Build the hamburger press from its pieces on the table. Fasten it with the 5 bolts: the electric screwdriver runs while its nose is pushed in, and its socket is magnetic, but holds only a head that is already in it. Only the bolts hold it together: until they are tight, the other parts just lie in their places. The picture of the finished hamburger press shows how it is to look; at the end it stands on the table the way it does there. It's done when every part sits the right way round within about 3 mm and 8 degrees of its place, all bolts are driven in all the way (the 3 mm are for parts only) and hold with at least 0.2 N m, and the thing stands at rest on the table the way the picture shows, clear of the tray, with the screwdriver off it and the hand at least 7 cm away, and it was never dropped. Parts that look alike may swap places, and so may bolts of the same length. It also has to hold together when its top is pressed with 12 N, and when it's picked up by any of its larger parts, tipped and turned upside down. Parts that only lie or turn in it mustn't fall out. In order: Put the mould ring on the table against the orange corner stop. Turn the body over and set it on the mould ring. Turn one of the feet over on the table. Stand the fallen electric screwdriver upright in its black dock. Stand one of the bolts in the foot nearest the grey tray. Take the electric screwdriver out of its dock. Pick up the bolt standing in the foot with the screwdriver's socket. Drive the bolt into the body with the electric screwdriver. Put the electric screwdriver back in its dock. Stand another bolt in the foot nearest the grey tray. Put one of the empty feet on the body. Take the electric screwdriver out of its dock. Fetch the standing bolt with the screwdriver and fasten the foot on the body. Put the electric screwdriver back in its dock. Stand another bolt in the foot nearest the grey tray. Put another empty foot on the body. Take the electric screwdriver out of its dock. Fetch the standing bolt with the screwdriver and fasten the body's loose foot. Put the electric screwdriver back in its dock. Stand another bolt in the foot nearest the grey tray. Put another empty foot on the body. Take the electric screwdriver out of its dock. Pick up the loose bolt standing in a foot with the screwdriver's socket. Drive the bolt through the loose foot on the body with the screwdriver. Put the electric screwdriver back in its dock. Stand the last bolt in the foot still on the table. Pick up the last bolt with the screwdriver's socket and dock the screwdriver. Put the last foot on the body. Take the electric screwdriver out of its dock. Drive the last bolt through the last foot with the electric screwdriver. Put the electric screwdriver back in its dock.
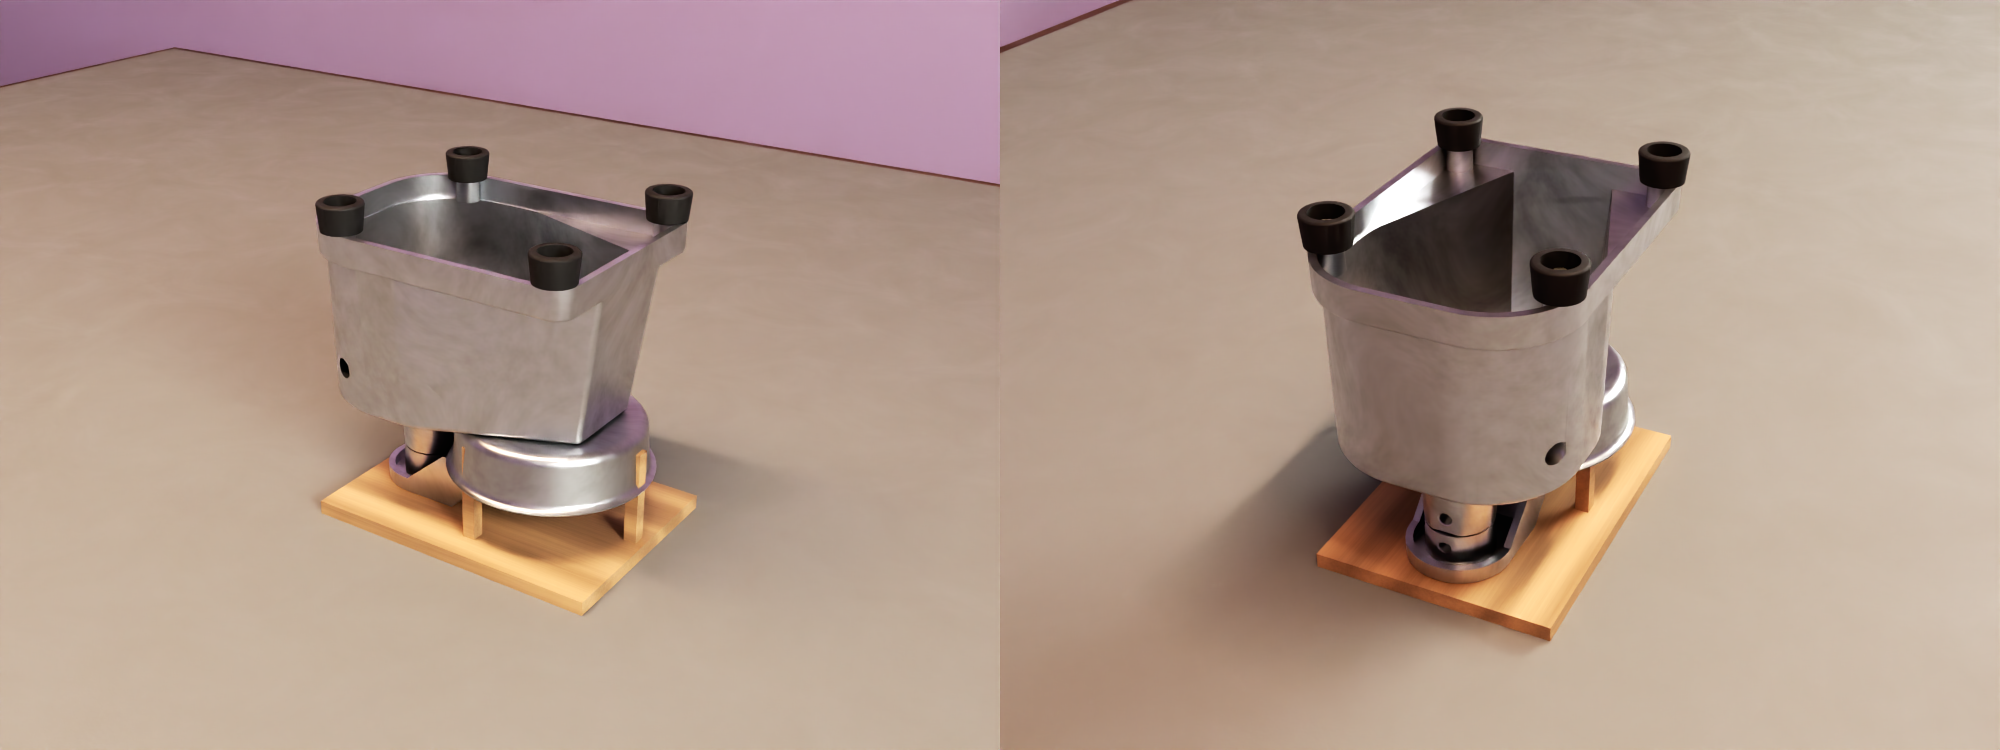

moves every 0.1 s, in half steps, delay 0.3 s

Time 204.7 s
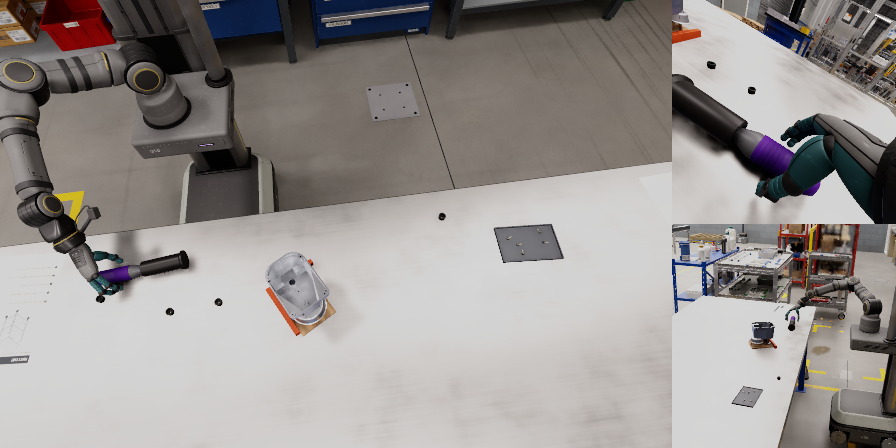C562 R357712327533594508522501402062t513503604i518576605m503577605e313646422

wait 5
Rt500503500i500498500m500498500
Rt500506500i500495500m500495500
Rm500495500
Rt500506500i500495500m500495500
Rt500505500i500495500m500495500
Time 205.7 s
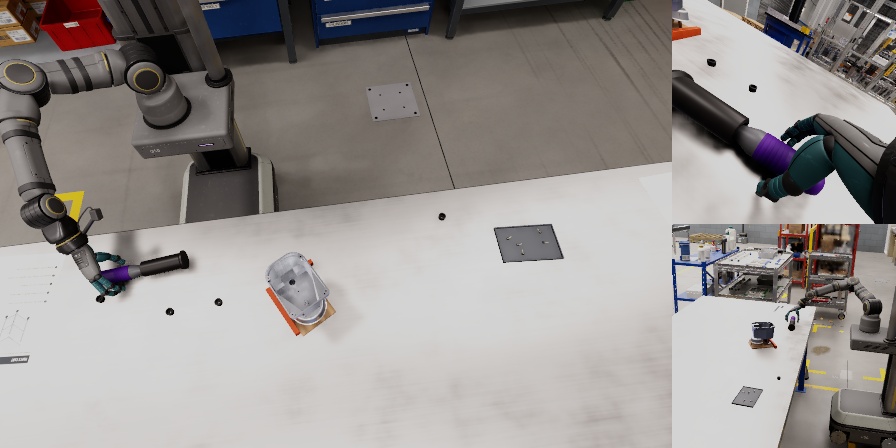C562 R357713327533594508521501402060t513504604i518576605m503576605e314646421

Rt500505500i500495500m500495500
Rt500504500i500495500m500495500
Rt500504500i500495500m500495500
Rt500504500i500495500m500495500
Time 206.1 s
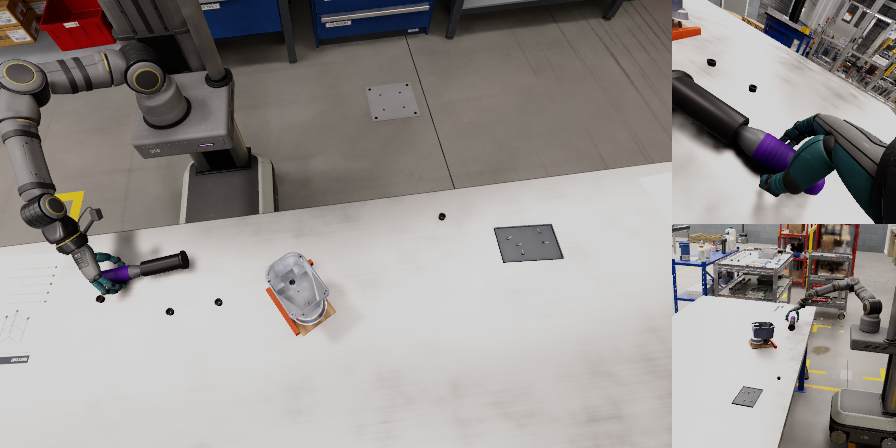C562 R357713327533594508521501402047t513510604i518569605m503570605e314646421

Rt500504500i500495500m500495500
Rt500504500i500495500m500495500
Ri500495500m500495500
Rt500499500i500499500m500495500
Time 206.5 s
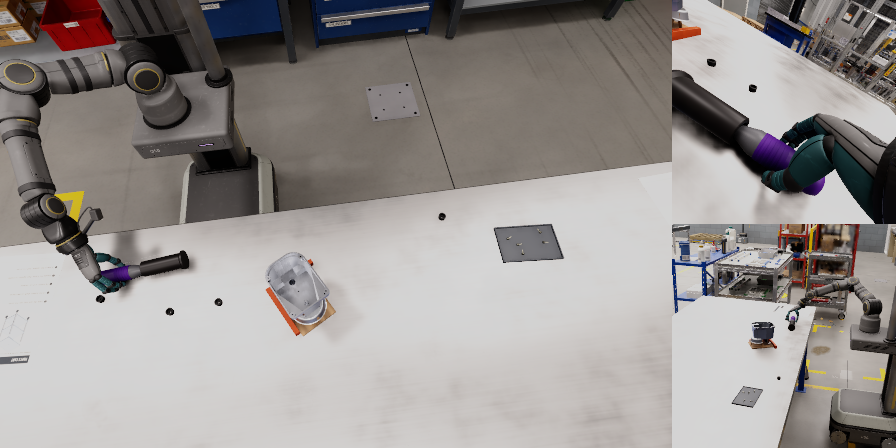C562 R357713327533594508521501402036t513515604i518563605m503564605e314646421

Rm500495500
Rt500503500i500496499m501500500
Rt501512498i500492498m500499499
Rt501519496i500488497m500496498
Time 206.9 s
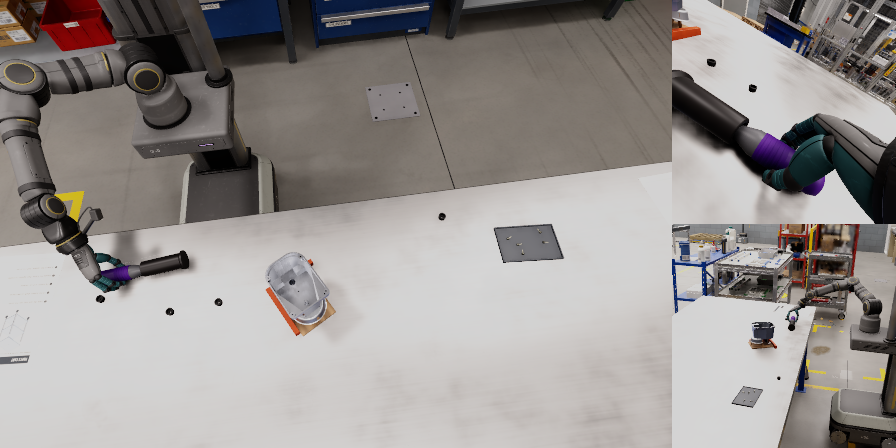C562 R357713327533594508521501402032t513515604i518561606m503559605e314646421

Rt501520495i500487497m500494498
Ri499486496
Rm500493498
hold
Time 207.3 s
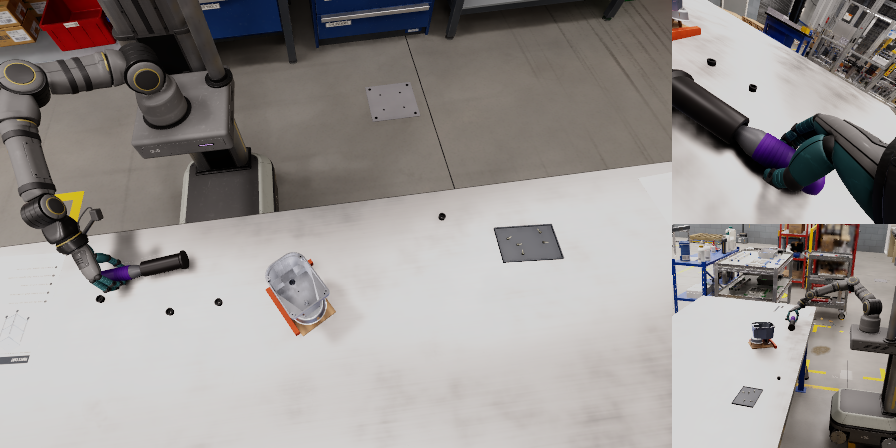C562 R357713327533594508521501402028t513518604i518559605m503559605e314646421

hold
Rt503518496i500486497
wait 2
Rm500494498
hold
Rt502519495
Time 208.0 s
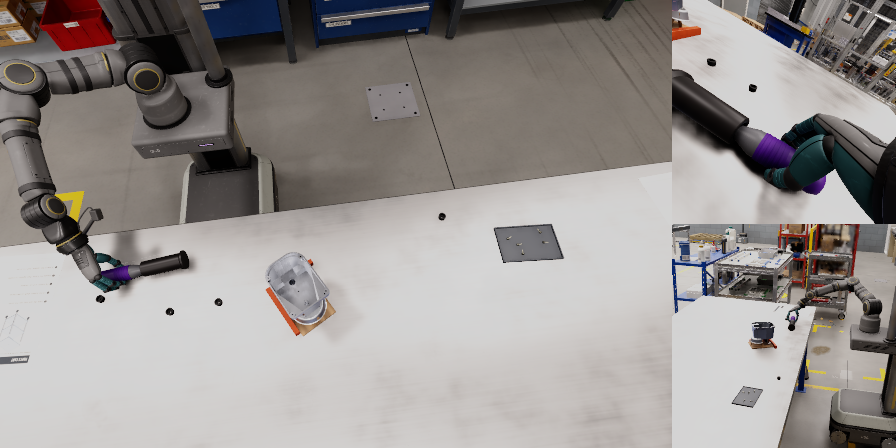C562 R357713327533594508521501402028t513518604i518559605m503558605e314646421

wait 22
Rm501495499
hold
hold
hold
hold
hold
hold
hold
hold
Rt503518495
hold
hold
Ri499486496
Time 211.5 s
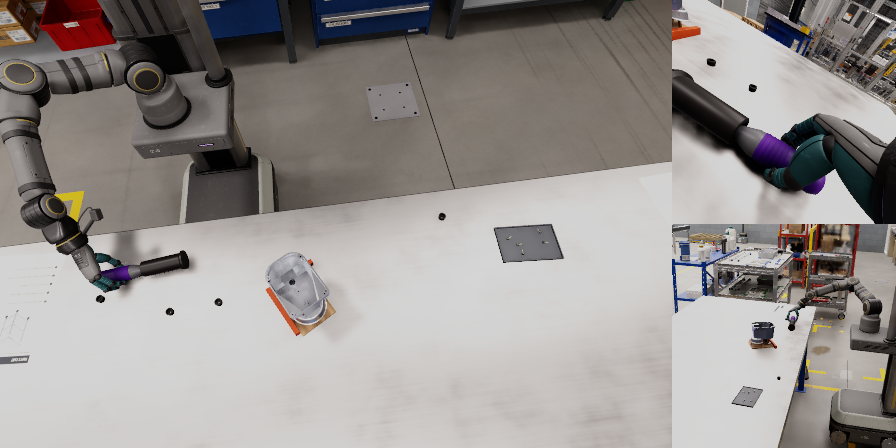C562 R357713327533594508521501402028t513518604i518559606m504558605e314646421

hold
hold
hold
hold
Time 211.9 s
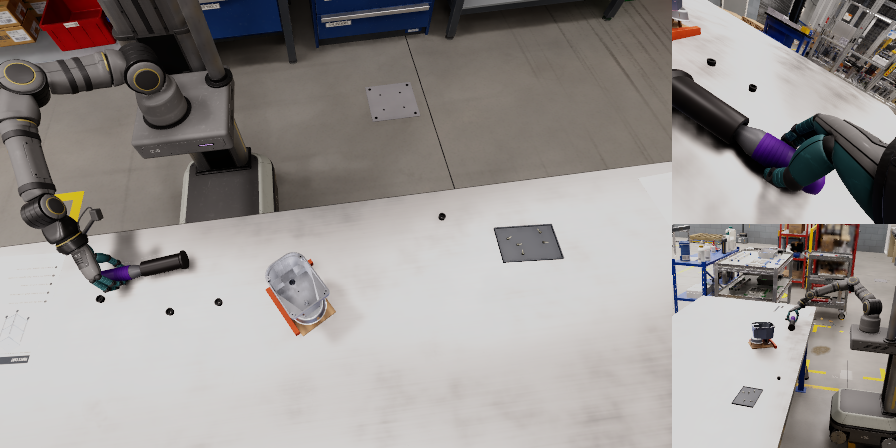C562 R357713327533594508521501402028t514518604i518559606m504558605e314646421

R500494500499500503500
R502488499499500507500t501518495
R504478500498500513500m500494498
R507470501496500518500
R510460501494500523500e530446504
R513456502493500524500
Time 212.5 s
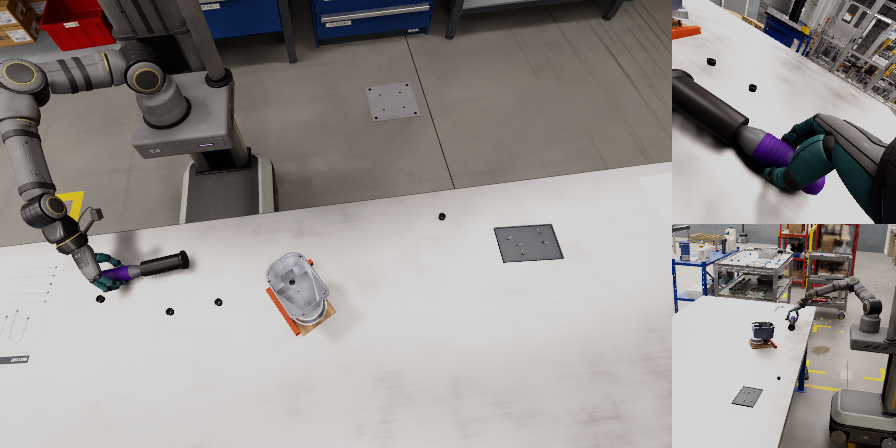C562 R357713327531595507521501402028t514518604i517559606m504558605e314646421

R515450503493500524500
R513454502494500522500t503519495
R513462502496500518500
R511468503496500514500
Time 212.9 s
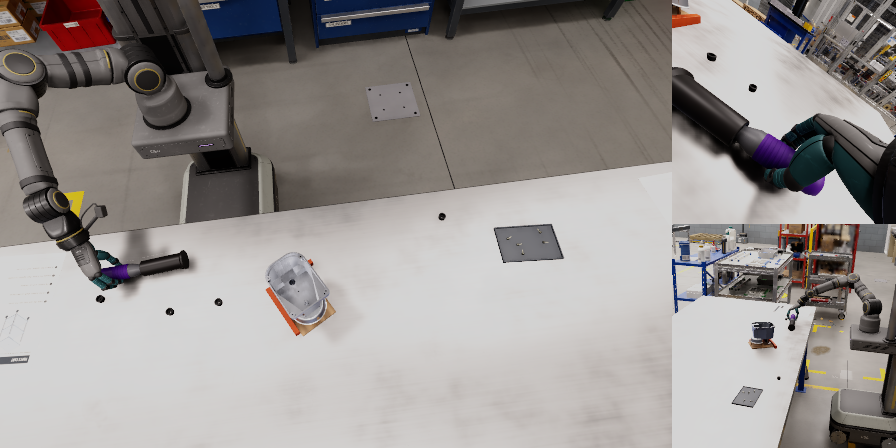C562 R357709327521598505521501402028t512518604i517559606m503558605e318638421

R510476501499500510500
hold
R505486502
hold
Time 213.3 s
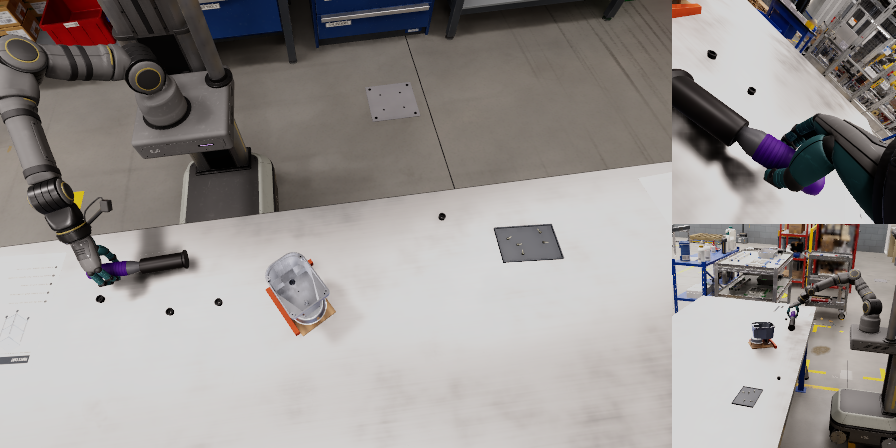C562 R359704328510599503521501402028t512518604i517559606m503558605e323631422

Rt504519495
hold
hold
hold
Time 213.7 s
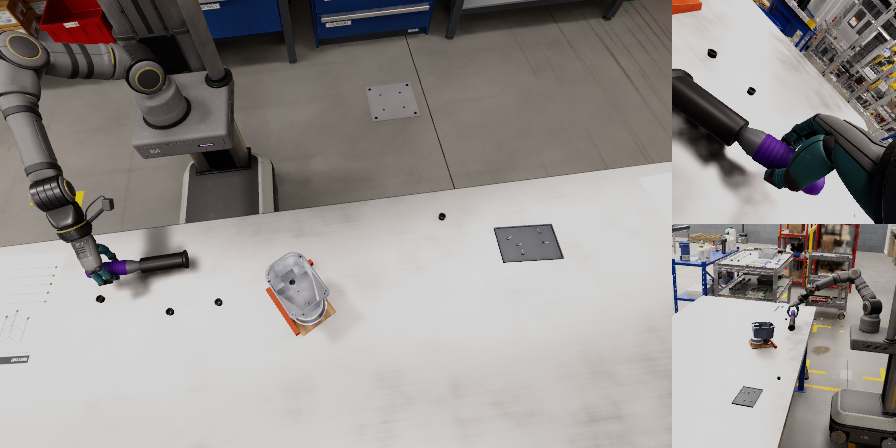C562 R359703328507600503521501402028t512518604i517559606m503558605e325630422

hold
hold
hold
hold
hold
hold
hold
hold
hold
R504490500
hold
hold
hold
hold
hold
Rt505519495
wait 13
Rm500493497
hold
hold
hold
hold
hold
hold
hold
hold
hold
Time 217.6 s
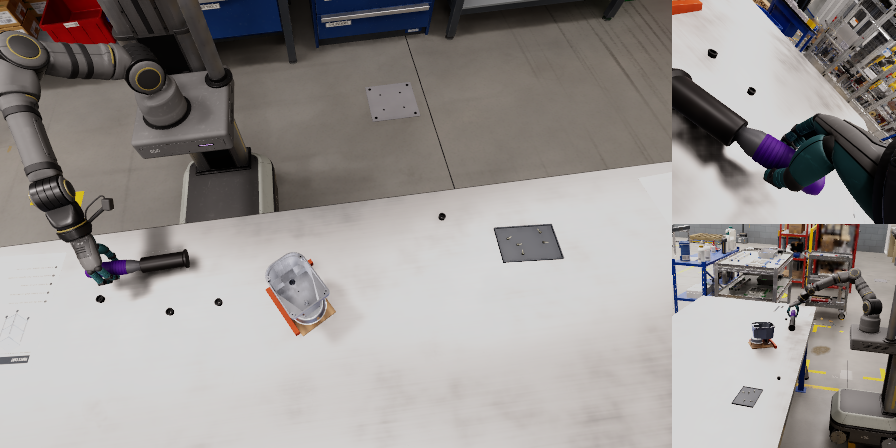C562 R359703328507600503521501402028t512518604i517559606m503558605e325630422

hold
hold
hold
hold
hold
hold
hold
Ri501486496
hold
hold
hold
hold
hold
hold
hold
hold
hold
hold
Rt505519495
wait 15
Ri499486496
hold
hold
hold
hold
hold
hold
hold
Rm500494498
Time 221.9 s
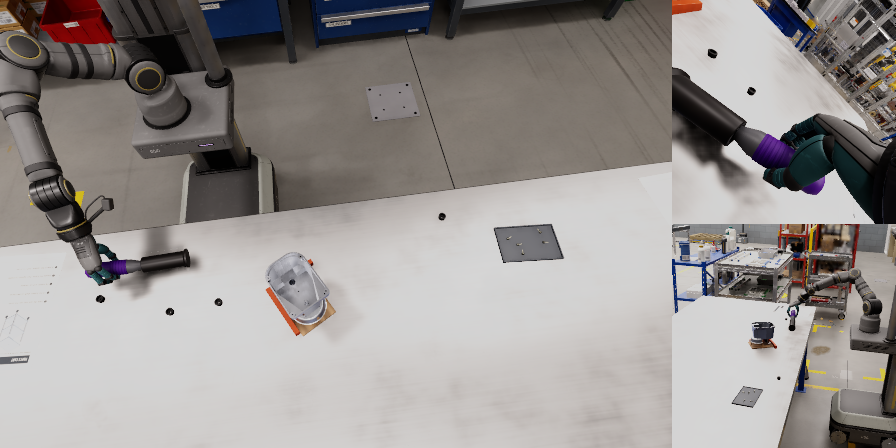C562 R359703328507600503521501402028t513518604i518559606m503558605e325630422

Rt501519495
hold
Rt502519495
Rm501494498
hold
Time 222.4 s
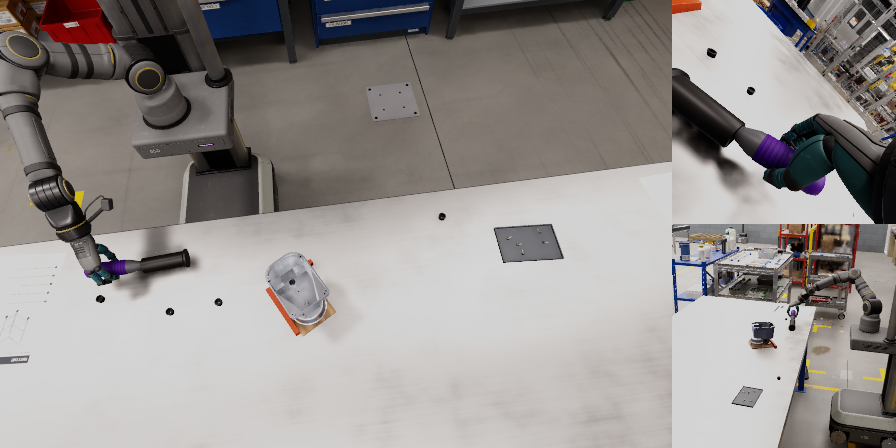C562 R359703328507600503521501402028t512518604i518559606m503558605e325630422

hold
hold
hold
Rt504519495
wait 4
Rt504522494i499485496m500493498
R510486501499500503500t504526492i499482494m500492497
R514478501498500508500t505527491
R520466503497500515500i500481494m501491497
R525456505496500522500
R531452506494500526500
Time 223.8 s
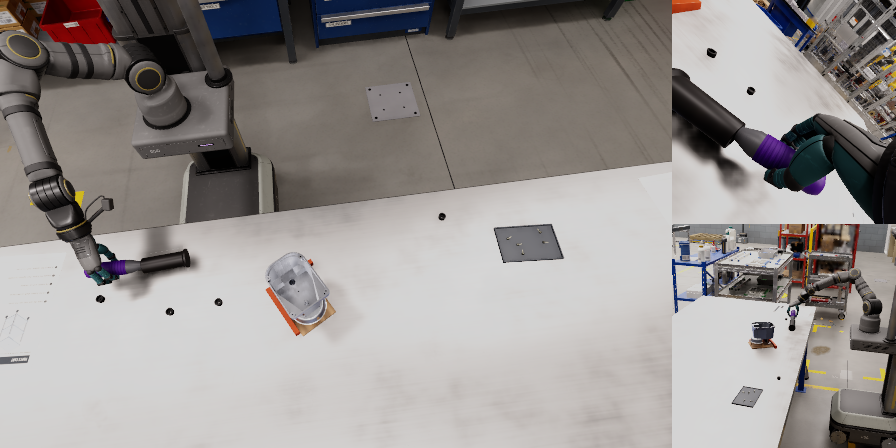C562 R359703328507600503520501402028t512518604i517559606m503558605e325629422

R533450507493500529500
R536450508493498529500
R539452509495498528500
R541454509495498528500
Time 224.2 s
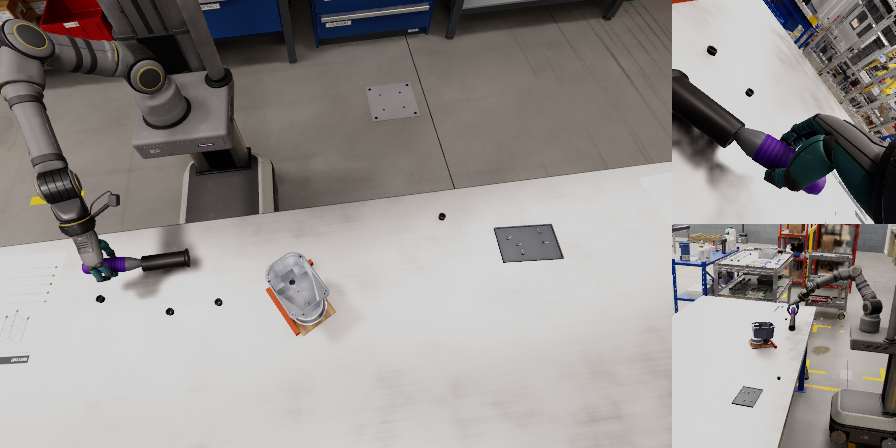C562 R361698328495600500520501402028t512518604i518559606m504558605e331624423

R544458510495500528500
R545460512493500529500
R545462512493498529500
R545464512495498528500
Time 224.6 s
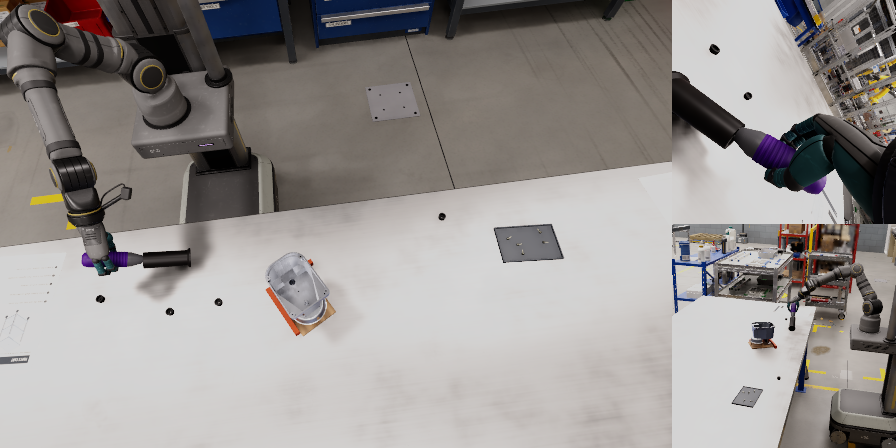C562 R365691329479598497520501402027t512518604i518559606m504558605e340618425

R547466511495498528500
R546470509495500528500
R548472508495500528500
R545474508496498527500t506526492
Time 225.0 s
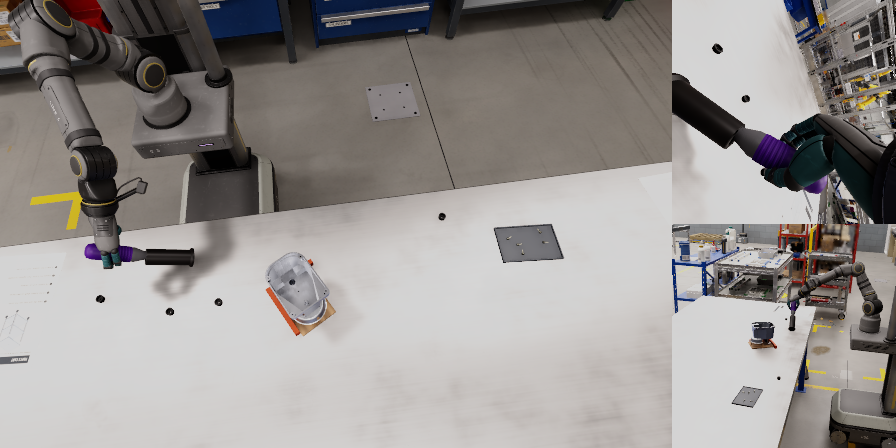C562 R370685330464593493520501402027t512519604i518559606m504558605e348614426

R541478508497498524500
R533482507497498520500
R526486506497500515500
R518492504m500492497
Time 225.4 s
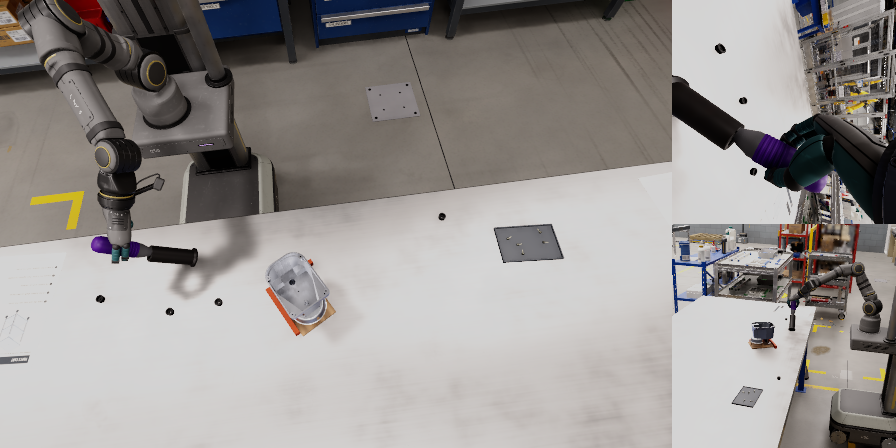C562 R376681331450586491520501402027t512519604i518559606m504558605e354613426

R511496503498500505500
hold
hold
hold
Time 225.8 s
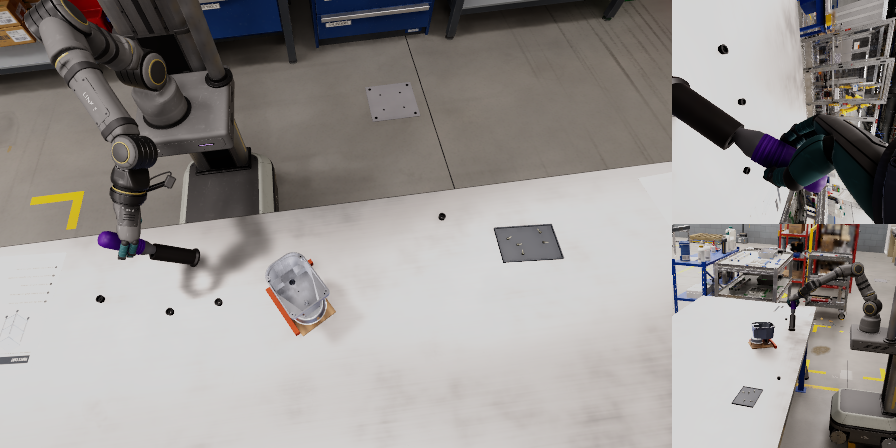C562 R380678332443582489520501402027t513518604i519559606m504557605e357614425

Rt504526491
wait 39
Rm500493498
hold
hold
hold
hold
hold
hold
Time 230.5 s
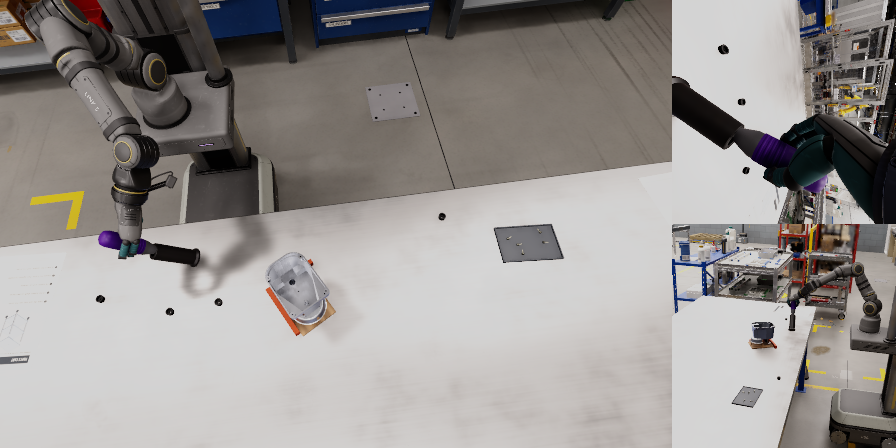C562 R380678332443581489520500402027t513519604i519559606m503558605e357613425

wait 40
Rt504525492
R507498501499500503500t504524493i498482494
R512496501498500505500t504523493i498483494m500494498
R520492503497500511500t504522493
R525490505496500514500i500484495
R529490507495502516500
R532490508493502517500t504522494e516510484
R530492509493502517500m500495499
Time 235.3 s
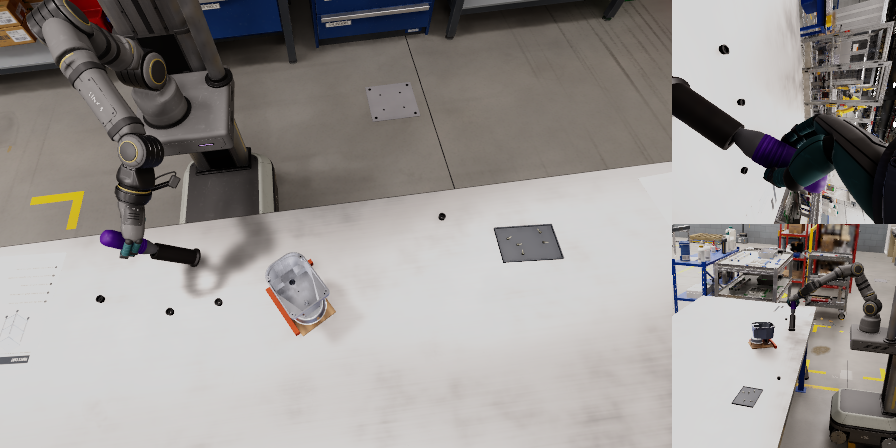C562 R381678332440579488520500402027t513518604i517558605m503557605e358614424

R530492509493502517500i499485495
R529494507495502516500
R529496507496502518500
R529498507495502516500
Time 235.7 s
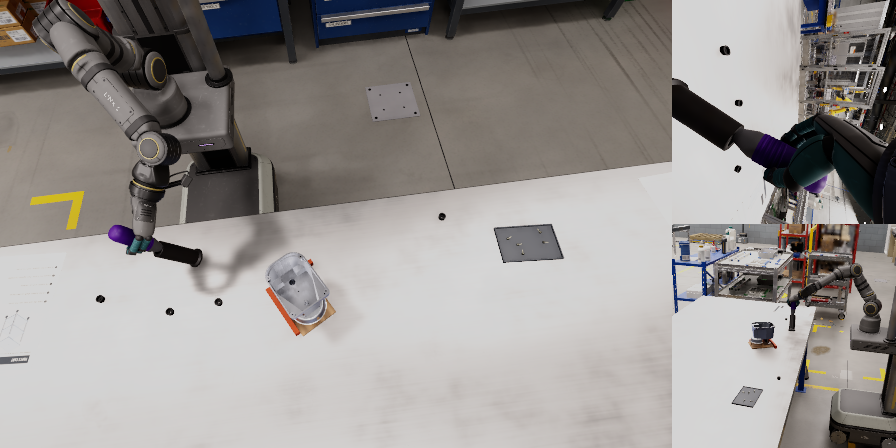C562 R386676334433573486519499402027t513518604i518558605m503557605e361615423

R529498507493502517500t502521494
R529498507493502517500
R529500507493502517500t501519495i500484496m501494498
R526504506496502518500t499509498m500495499
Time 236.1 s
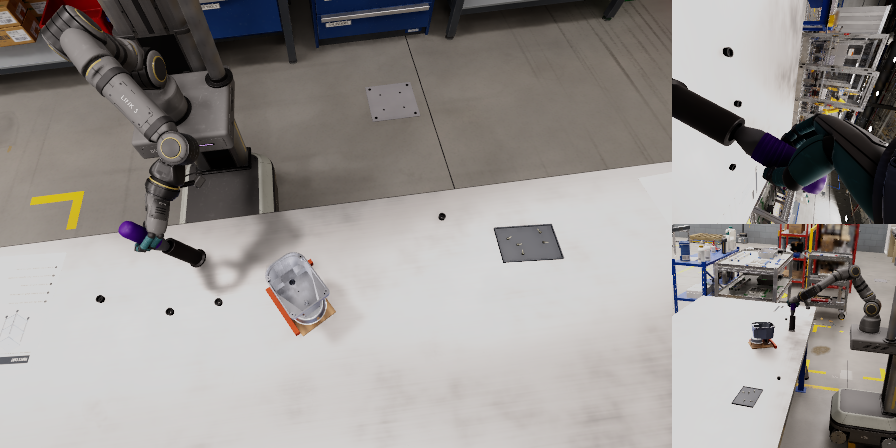C562 R390675335426566485519498402027t514519604i518558605m503557605e365617420

R529504507496502518500m500495499
R495500498501500497500t501509497i500496499m500496499
Rt502511496i499494498m500496499
Rt503512496i499494499m500497500
